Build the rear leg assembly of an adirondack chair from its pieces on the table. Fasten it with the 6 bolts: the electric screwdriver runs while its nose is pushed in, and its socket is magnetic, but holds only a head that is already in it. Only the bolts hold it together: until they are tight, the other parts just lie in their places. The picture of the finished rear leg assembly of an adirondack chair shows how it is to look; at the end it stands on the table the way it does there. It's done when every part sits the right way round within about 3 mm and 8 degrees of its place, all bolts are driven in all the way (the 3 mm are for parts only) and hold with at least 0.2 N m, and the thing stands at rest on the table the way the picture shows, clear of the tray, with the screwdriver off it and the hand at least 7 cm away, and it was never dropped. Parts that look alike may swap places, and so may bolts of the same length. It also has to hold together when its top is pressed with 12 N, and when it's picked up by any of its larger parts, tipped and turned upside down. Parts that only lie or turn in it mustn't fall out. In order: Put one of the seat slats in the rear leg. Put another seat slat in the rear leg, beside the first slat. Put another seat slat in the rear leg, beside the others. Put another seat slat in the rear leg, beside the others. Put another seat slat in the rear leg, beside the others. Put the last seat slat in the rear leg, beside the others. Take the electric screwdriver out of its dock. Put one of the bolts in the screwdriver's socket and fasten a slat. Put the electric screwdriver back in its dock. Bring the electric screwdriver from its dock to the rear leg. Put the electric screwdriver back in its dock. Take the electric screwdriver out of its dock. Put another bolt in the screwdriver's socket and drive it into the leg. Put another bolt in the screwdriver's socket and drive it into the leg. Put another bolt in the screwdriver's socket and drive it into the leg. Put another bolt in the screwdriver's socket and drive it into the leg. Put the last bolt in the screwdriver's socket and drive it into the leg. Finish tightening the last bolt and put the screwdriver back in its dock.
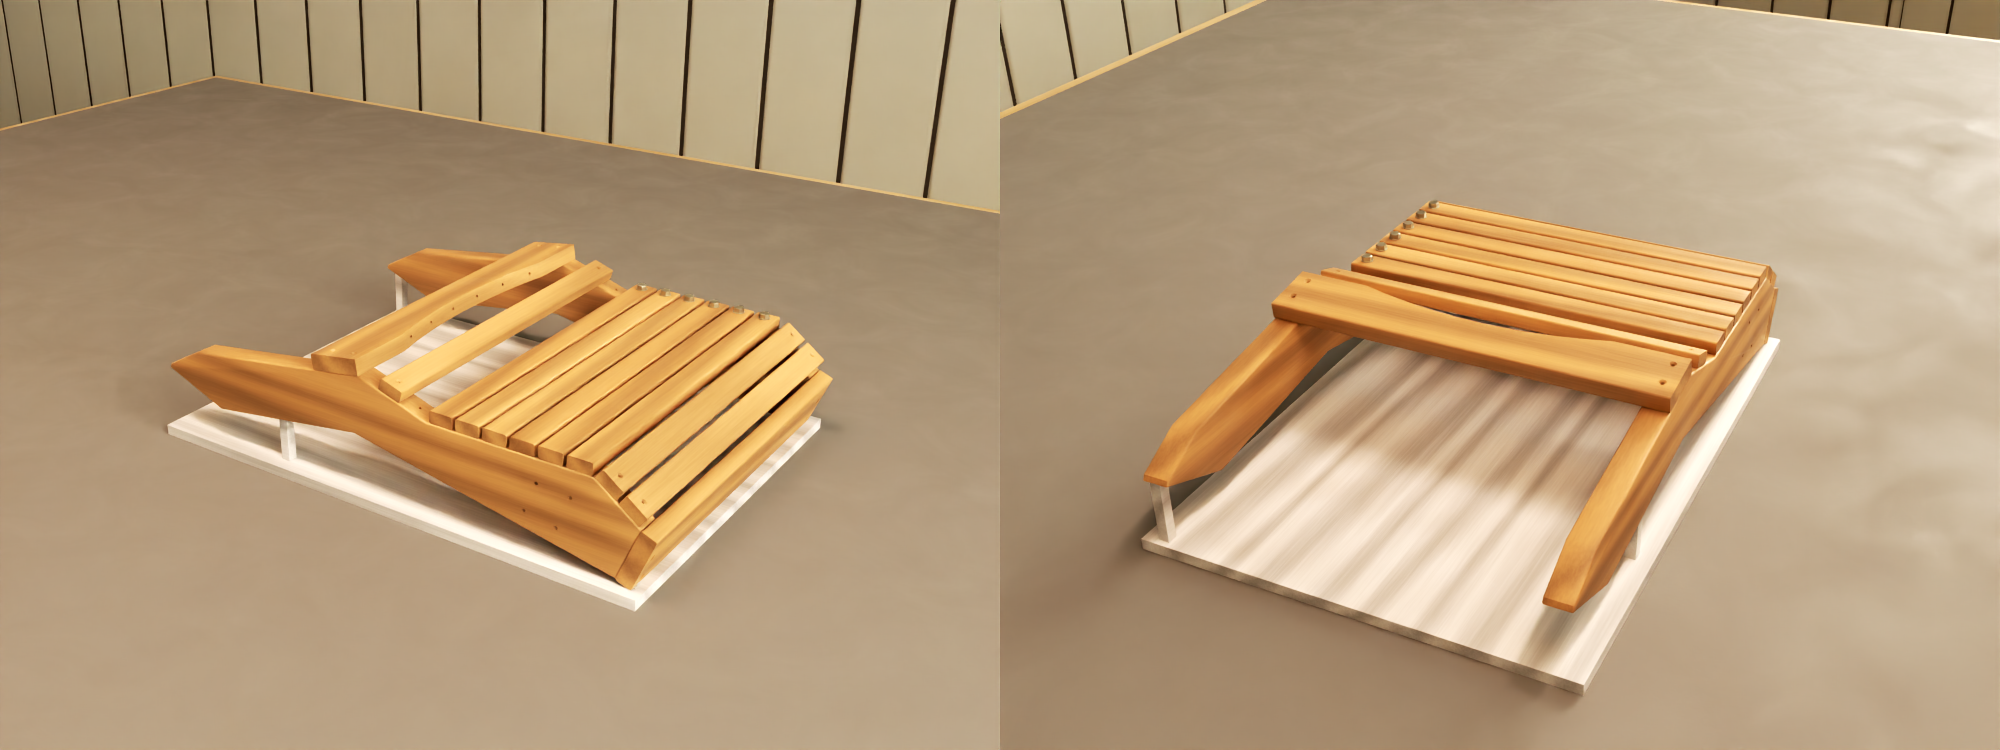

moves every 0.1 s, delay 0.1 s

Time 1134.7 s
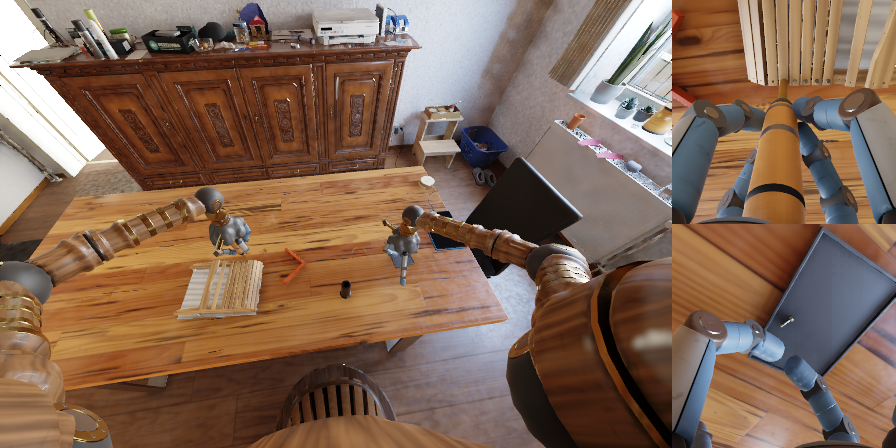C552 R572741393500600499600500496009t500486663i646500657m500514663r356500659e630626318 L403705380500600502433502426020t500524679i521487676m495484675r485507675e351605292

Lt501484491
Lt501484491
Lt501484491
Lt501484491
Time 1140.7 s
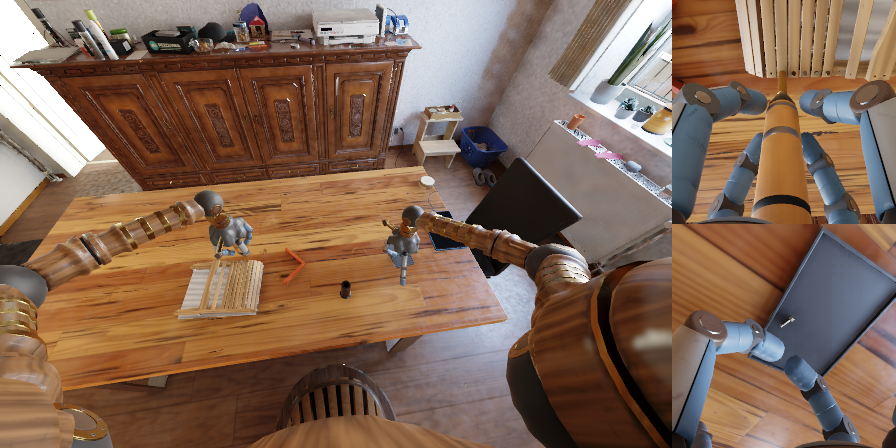C552 R572741393500600499600500496009t500486663i646500657m500514663r356500659e630626318 L402705381499600508433506426045t500533679i534499679m500469679r469500678e350605290

hold
L500500498499500500500
L500500497498500500500
L500500497497500499500
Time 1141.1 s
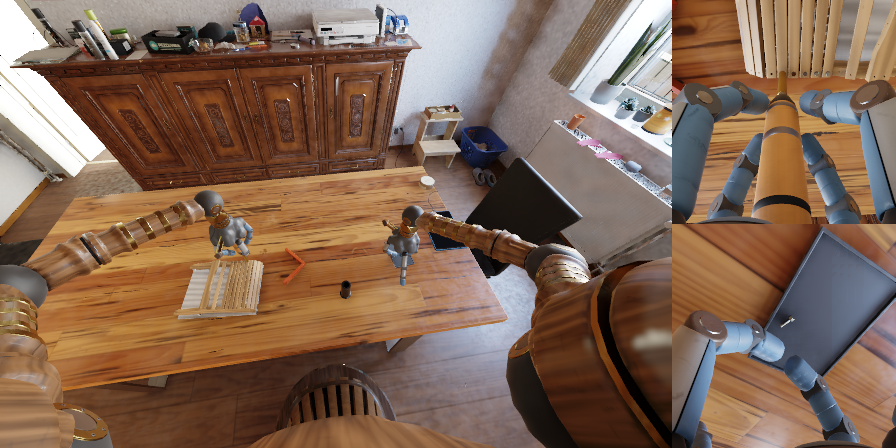C552 R572741393500600499600500496009t500486663i646500657m500514663r356500659e630626318 L403705381499600507433505426046t500533679i533500679m500468679r468500679e350605290

L500501497497500499500
L500501496497500500500
L499501496497500500500
hold
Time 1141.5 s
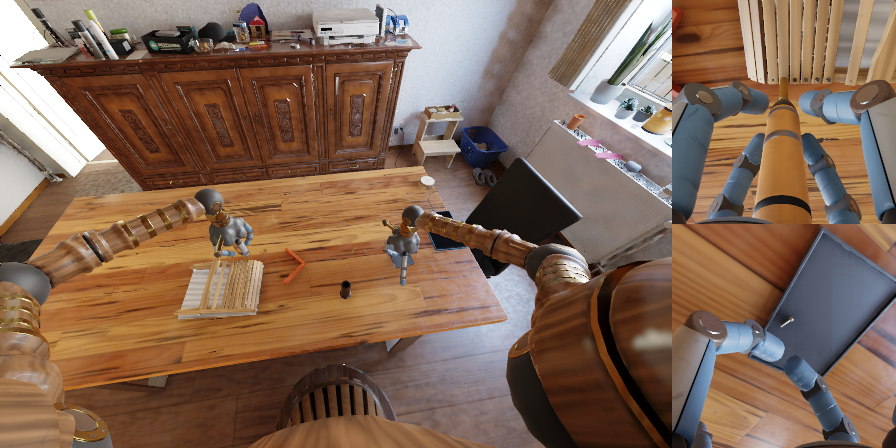C552 R572741393500600499600500496009t500486663i646500657m500514663r356500659e630626318 L403705380500600503433502426046t500533679i533500679m500467679r468500679e351605292

L500501498499500500500
hold
L500500499t500496500i495500500m500505500r505500500
hold
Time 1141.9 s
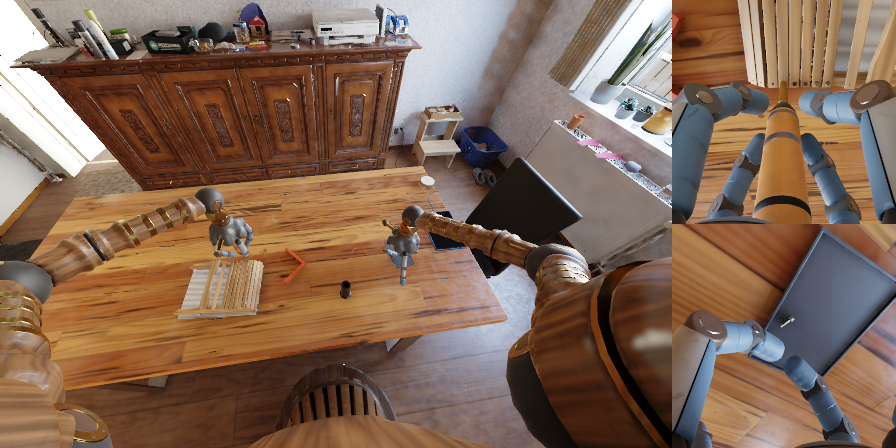C552 R572741393500600499600500496009t500486663i646500657m500514663r356500659e630626318 L403705379500600501433501426046t500533679i533500679m500467679r468500679e351605292

Lt500496500i495500500m500506500r505500500
Lt500496500i495500500m500506500r505500500
Lt500496500i495500500m500506500r505500500
Lt500496501i494500500m500506500r505500500
